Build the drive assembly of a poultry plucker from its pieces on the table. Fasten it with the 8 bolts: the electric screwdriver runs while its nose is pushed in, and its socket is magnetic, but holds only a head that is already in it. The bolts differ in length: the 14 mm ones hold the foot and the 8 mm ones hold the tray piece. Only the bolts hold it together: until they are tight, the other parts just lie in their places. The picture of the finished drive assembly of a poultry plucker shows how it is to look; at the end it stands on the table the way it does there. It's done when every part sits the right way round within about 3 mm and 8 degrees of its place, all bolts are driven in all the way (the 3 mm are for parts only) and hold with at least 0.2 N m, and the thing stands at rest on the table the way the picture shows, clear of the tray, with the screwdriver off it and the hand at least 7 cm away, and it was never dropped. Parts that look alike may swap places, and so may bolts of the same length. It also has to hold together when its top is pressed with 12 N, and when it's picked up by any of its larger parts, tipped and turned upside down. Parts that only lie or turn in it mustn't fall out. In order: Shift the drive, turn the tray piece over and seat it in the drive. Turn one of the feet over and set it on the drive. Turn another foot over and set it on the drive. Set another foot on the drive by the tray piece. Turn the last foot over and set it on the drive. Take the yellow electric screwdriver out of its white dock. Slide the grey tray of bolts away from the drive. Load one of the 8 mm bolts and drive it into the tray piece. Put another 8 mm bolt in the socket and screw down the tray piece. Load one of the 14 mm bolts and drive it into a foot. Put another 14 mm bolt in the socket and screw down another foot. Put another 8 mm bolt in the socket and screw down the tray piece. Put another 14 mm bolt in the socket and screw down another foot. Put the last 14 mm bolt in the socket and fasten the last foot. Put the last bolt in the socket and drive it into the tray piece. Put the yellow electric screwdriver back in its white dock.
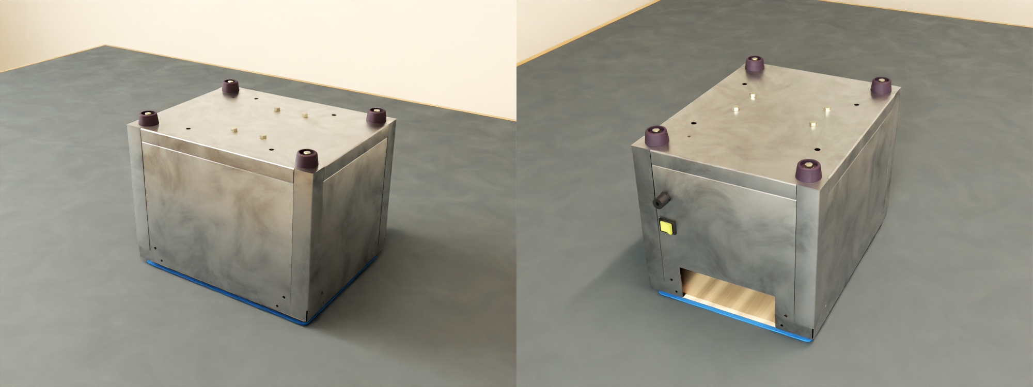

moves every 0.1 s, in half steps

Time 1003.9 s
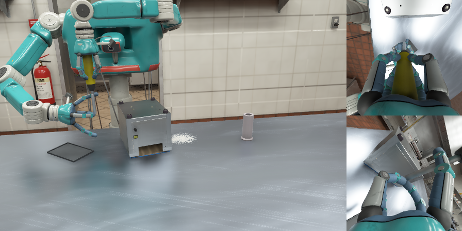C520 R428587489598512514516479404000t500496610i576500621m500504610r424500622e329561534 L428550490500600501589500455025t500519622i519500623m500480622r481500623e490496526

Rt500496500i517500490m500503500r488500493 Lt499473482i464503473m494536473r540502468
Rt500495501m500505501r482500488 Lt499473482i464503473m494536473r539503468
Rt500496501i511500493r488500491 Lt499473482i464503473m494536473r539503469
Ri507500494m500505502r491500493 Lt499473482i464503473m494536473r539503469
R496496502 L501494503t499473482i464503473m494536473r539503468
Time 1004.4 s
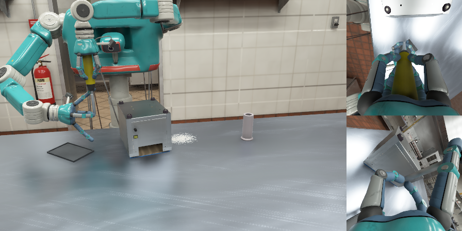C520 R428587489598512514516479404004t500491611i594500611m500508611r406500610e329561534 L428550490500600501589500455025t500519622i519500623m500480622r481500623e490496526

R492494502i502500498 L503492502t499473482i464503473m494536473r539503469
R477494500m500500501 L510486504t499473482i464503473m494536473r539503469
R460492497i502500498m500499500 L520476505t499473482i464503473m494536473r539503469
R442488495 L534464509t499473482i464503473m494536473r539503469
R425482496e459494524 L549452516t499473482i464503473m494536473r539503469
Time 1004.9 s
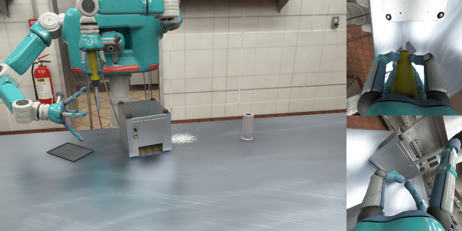C520 R418586488598512514516479404005t500491611i592500612m500509611r404500609e324559536 L433545491500600501589501455025t500519622i519500623m500480622r481500623e495494525

R414478499i502500498 L566454522t499473482i464503473m494536473r539503469
R413476501i502500498 L579464527t499473482i464503473m494536473r539503469
R427478500i502500498 L590478529t499473482i464503474m494536473r539503469
R448484501i502500498 L593486531t499473482i464503474m494536473r539502469
R470490503 L593490531t499473482i464503473m494536473r539502468
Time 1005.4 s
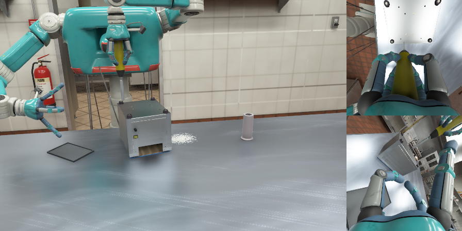C520 R400581488598512514516479404005t500491611i591500613m500509611r404500609e313556542 L454539497500600500589501455025t500519622i519500623m500480622r481500623e519489529

R487492502 L592488533t499473482i464503473m494536473r540502468
Ri504500497 L588494528t499473482i464503473m494536473r539503469
L580500523t499473482i464503473m494536473r539503469
L561508516t499473482i464503473m494536473r539503469
Ri503500497 L535512512t499473482i464503473m494536473r539502468
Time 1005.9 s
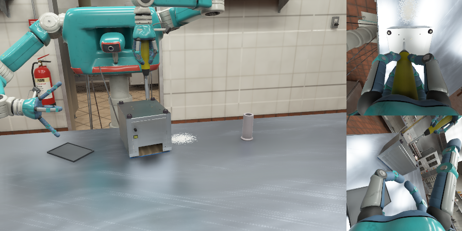C520 R398581488598512514516479404005t500491611i593500611m500509611r404500609e312555543 L477541503499600500589501455025t500519622i519500623m500480622r481500623e539490538

Ri503500497 L514514508t499473482i464503474m494536473r539502469
Ri503500497 L502510504t499473482i464503474m494536473r539503469
Ri502500498 L501504503t499473482i464503474m494536474r539503469
Lt499473481i464503473m494536473r539502468
Lt499473481i464503473m494536473r539502468
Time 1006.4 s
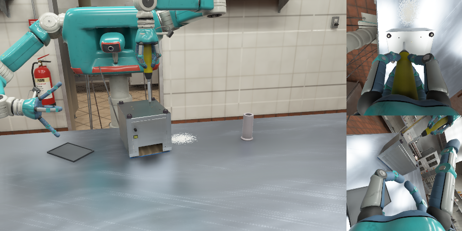C520 R398581488598512514516479404005t500491611i592500612m500509611r404500609e312555542 L478544504500600501589501455025t500518622i519500623m500480622r481500623e541492539

Ri502500498 Lt499473482i464503474m494536473r539502469
Ri504500496 Lt499473483i464503474m494536473r539503469
Lt499473483i464503474m494536473r539502469
Lt499473482i464503473m494536473r539502468
Lt499473482i464503473m494536473r540502468
Lt499473482i464503474m494536473r539502469
Lt499473482i464503474m494536473r539503469
Lt499473482i464503473m494536473r539502469
Lt499473482i464503473m494536473r539502468
Lt499473482i464503473m494536473r539502468
Lt499473482i464503474m494536473r539502469
Lt499473482i464503474m494536473r539502469
Lt499473482i464503474m494536473r539502469
Lt499473482i464503473m494536473r539502468
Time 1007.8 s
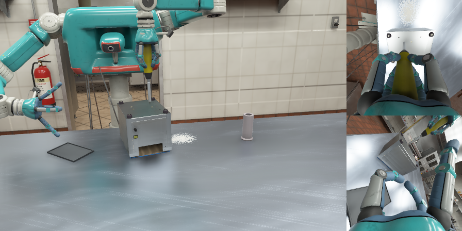C520 R398581488598512514516479404005t500491611i592500612m500509611r404500609e312555542 L478543504500600501589501455025t500519622i519500623m500480622r481500623e541491539

Lt499473482i464503473m494536473r540502468
Lt499473482i464503474m494536473r539502469
Lt499473482i464503474m494536473r539502469
Lt499473482i464503474m494536473r539502469
Lt499473482i464503473m494536473r539502468
Lt499473482i464503473m494536473r540502468
Lt499473482i464503474m494536473r539502469
Lt499473482i464503474m494536473r539502469
Lt499473482i464503474m494536473r539502469
Lt499473482i464503473m494536473r539502468
Lt499473482i464503473m494536473r540502468
Lt499473482i464503474m494536473r539502469
Lt499473482i464503474m494536473r539502469
Lt499473482i464503474m494536473r539502469
Lt499473482i464503473m494536473r539502468
Lt499473482i464503473m494536473r540502468
Lt499473482i464503474m494536473r539502469
Lt499473482i464503474m494536473r539502469
Lt499473482i464503474m494536473r539502469
Lt499473482i464503473m494536473r539502468
Lt499473482i464503473m494536473r540502468
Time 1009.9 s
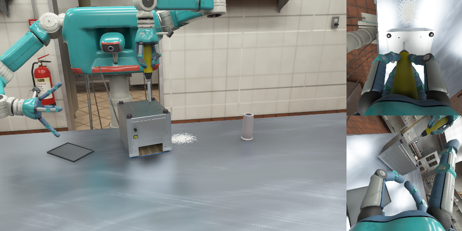C520 R398581488598512514516479404005t500491611i592500612m500509611r404500609e312555542 L478543504500600501589501455025t500519622i519500623m500480622r481500623e541491539

Lt499473482i464503474m494536473r539502469
Lt499473482i464503474m494536473r539502469
Lt499473482i464503474m494536473r539502469
Lt499473482i464503473m494536473r540502468
Lt499473482i464503473m494536473r540502468
Lt499473482i464503474m494536473r539502469
Lt499473482i464503474m494536473r539502469
Lt499473482i464503474m494536473r539502469
Lt499473482i464503473m494536473r540502468
Lt499473482i464503473m494536473r540502468
Lt499473482i464503474m494536473r539502469
L499496502t499473482i464503474m494536473r539502469
L499504502t499473482i464503474m494536473r539502469
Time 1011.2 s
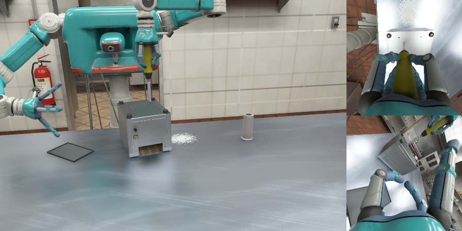C520 R398581488598512514516479404005t500491611i592500612m500509611r404500609e312555542 L478543504500600501589501455025t500519622i519500623m500480622r481500623e541491539

L499508502t499473482i464503474m494536473r539502469
L499504502t499473482i464503473m494536473r540502468
Lt499473482i464503473m494536473r540502468
Lt499473482i464503474m494536473r539502469
Lt499473482i464503474m494536473r539502469
Lt499473482i464503474m494536473r539502469
Lt499473482i464503473m494536473r540502468
Lt499473482i464503473m494536473r540502468
Lt499473482i464503474m494536473r539502469
Lt499473482i464503474m494536473r539502469
Lt499473482i464503474m494536473r539502469
Lt499473482i464503473m494536473r540502468
Lt499473482i464503473m494536473r540502468
Lt499473482i464503474m494536473r539502469
Lt499473482i464503474m494536473r539502469
Lt499473482i464503474m494536473r539502469
Lt499473482i464503473m494536473r540502468
Lt499473482i464503473m494536473r540502468
Lt499473482i464503474m494536473r539502469
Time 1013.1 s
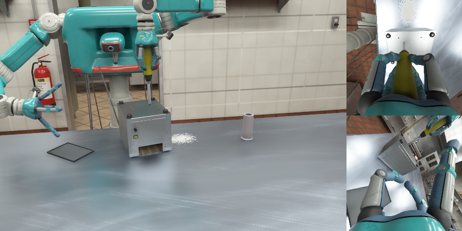C520 R398581488598512514516479404005t500491611i592500612m500509611r404500609e312555542 L478546504500600501589501455025t500519622i519500623m500480622r481500623e541493539

Lt499473482i464503474m494536473r539502469
Lt499473482i464503474m494536473r539502469
Lt499473482i464503474m494536473r540502469
Lt499473482i464503473m494536473r540502468
Lt499473482i464503474m494536473r539502469
Lt499473482i464503474m494536473r539502469
Lt499473482i464503474m494536473r539502469
Lt499473482i464503473m494536473r540502468
Lt499473482i464503473m494536473r540502468
Lt499473482i464503474m494536473r539502469
Lt499473482i464503474m494536473r539502469
Lt499473482i464503474m494536473r539502469
Lt499473482i464503474m494536473r540502469
Lt499473482i464503473m494536473r540502468
Lt499473482i464503474m494536473r539502469
Lt499473482i464503474m494536473r539502469
Lt499473482i464503474m494536473r539502469
Lt499473482i464503473m494536473r540502468
Lt499473482i464503473m494536473r540502468
Lt499473482i464503474m494536473r539502469
Lt499473482i464503474m494536473r539502469
Lt499473482i464503474m494536473r539502469
Lt499473482i464503474m494536473r540502469
Lt499473482i464503473m494536473r540502468
Lt499473482i464503474m494536473r539502469
Lt499473482i464503474m494536473r539502469
Lt499473482i464503474m494536473r539502469
L499496502t499473482i464503473m494536473r540502468
L498500503t499473482i464503473m494536473r540502468
L498502503t499473482i464503474m494536473r539502469
Lt499473482i464503474m494536473r539502469
Lt499473483i464503474m494536473r539502469
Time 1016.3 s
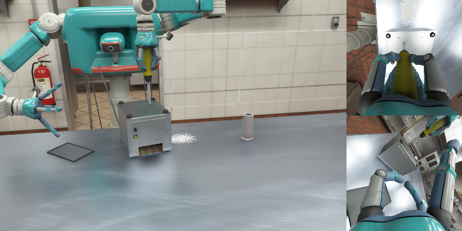C520 R398581488598512514516479404005t500491611i592500612m500509611r404500609e312555542 L478546504500600501589500455025t500519622i519500623m500480622r481500623e541493538

Lt499473482i464503473m494536473r540502468
Lt499473482i464503473m494536473r540502468
Lt499473483i464503474m494536473r539502469
Lt499473482i464503473m494536473r539502469
Lt499473483i464503474m494536473r539502469
Lt499473483i464503474m494536473r539502469
Lt499473483i464503474m494536473r539502469
Lt499473482i464503473m494536473r539502468
Lt499473482i464503473m494536473r539502468
Lt499473482i464503474m494536473r539502469
Lt499473483i464503474m494536473r539502469
Lt499473483i464503474m494536473r539502469
Lt499473482i464503473m494536473r539502468
Lt499473482i464503473m494536473r539502468
Lt499473482i464503474m494536473r539502469
Lt499473483i464503474m494536473r539502469
Lt499473483i464503474m494536473r539502469
Lt499473482i464503473m494536473r539502468
Lt499473482i464503473m494536473r539502468
Lt499473482i464503474m494536473r539502469
Lt499473483i464503474m494536473r539502469
Lt499473483i464503474m494536473r539502469
Lt499473482i464503473m494536473r539502468
Lt499473482i464503473m494536473r539502468
Lt499473482i464503474m494536473r539502469
Lt499473483i464503474m494536473r539502469
Lt499473483i464503474m494536473r539502469
Lt499473482i464503473m494536473r539502468
Lt499473482i464503473m494536473r539502468
Lt499473482i464503474m494536473r539502469
Lt499473482i464503474m494536473r539502469
Lt499473483i464503474m494536473r539502469
Lt499473482i464503473m494536473r539502468
Lt499473482i464503473m494536473r539502468
Lt499473482i464503474m494536473r539502469
Lt499473483i464503474m494536473r539502469
Lt499473483i464503474m494536473r539502469
Lt499473482i464503473m494536473r539502468
Lt499473482i464503473m494536473r539502468
Lt499473482i464503474m494536473r539502469
Lt499473482i464503474m494536473r539502469
Lt499473483i464503474m494536473r539502469
Lt499473482i464503473m494536473r539502468
L501500503t499473482i464503473m494536473r539502468
L501504503t499473482i464503474m494536473r539502469
L501508503t499473482i464503474m494536473r539502469
L499510502t499473483i464503474m494536473r539502469
L499510502t499473483i464503474m494536473r539502469
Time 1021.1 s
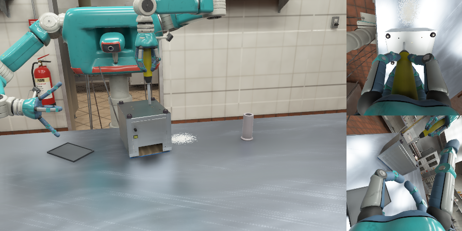C520 R398581488598512514516479404005t500491611i592500612m500509611r404500609e312555542 L478547504500600500589500455025t500519622i519500623m500480622r481500623e541493538

Lt499473483i464503474m494536473r539502469
L502506501t499473483i464503474m494536473r539502469
Lt499473483i464503474m494536473r539502469
Lt499473483i464503474m494536473r539502469
Lt499473483i464503474m494536473r539502469
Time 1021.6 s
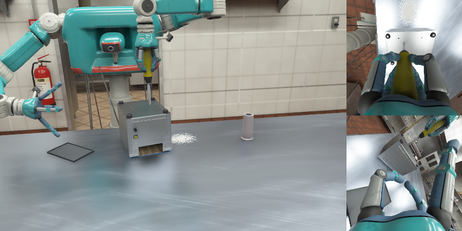C520 R398581488598512514516479404005t500491611i592500612m500509611r404500609e312555542 L478547504500600500589500455025t500519622i519500623m500480622r481500623e541494538

Lt499473483i464503474m494536473r539502469
L499506502t499473483i464503474m494536473r539502469
Lt499473483i464503474m494536473r539502469
Lt499473482i464503473m494536473r539502468
Lt499473483i464503474m494536473r539502469
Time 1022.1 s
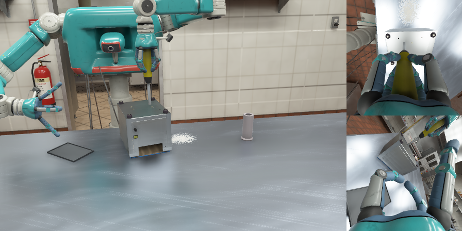C520 R398581488598512514516479404005t500491611i592500612m500509611r404500609e312555542 L478548504500600500589500455025t500519622i519500623m500480622r481500623e541494538

Lt499473483i464503474m494536473r539502469
L502506501t499473483i464503474m494536473r539502469
Lt499473483i464503474m494536473r539502469
Lt499473483i464503474m494536473r539502469
Lt499473482i464503474m494536473r539502469
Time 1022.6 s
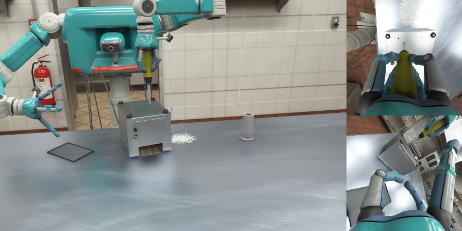C520 R398581488598512514516479404005t500491611i592500612m500509611r404500609e312555542 L478548504500600500589500455025t500519622i519500623m500480622r481500623e541494538

Lt499473482i464503474m494536473r539502469
Lt499473483i464503474m494536473r539502469
Lt499473483i464503474m494536473r539502469
L501506503t499473483i464503474m494536473r539502469
Lt499473482i464503474m494536473r539502469
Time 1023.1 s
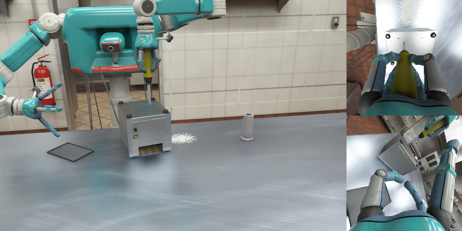C520 R398581488598512514516479404005t500491611i592500612m500509611r404500609e312555542 L478548504500600500590500456025t500519622i519500623m500480622r481500623e541494538

Lt499473483i464503474m494536473r539503470
Lt499473483i464503474m494536473r539503470
Lt499473483i464503474m494536473r539502470
Lt499473482i464503473m494536473r539502469
Lt499473482i464503473m494536473r539502469
Lt499473483i464503474m494536473r539502470
Lt499473483i464503474m494536473r539503470
Lt499473483i464503474m494536473r539502470
Lt499473482i464503473m494536473r539502469
L500504500t499473482i464503473m494536473r539502469
L500500500t499473483i464503474m494536473r539502470
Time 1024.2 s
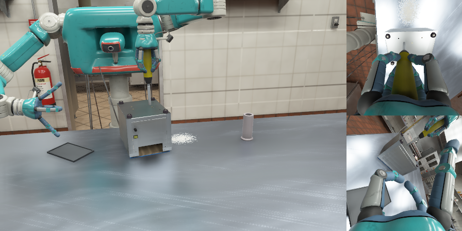C520 R398581488598512514516479404005t500491611i592500612m500509611r404500609e312555542 L478548504500600500589500455025t500519622i519500623m500480622r481500623e541494538

L499492502t499473482i464503473m494536473r539502469
L499484502t499473483i464503474m494536473r539502469
L493474500t499473482i464503473m494536473r539502469
L485462498t499473482i464503474m494536473r539502470
L479462496t499473482i464503474m494536473r539502469
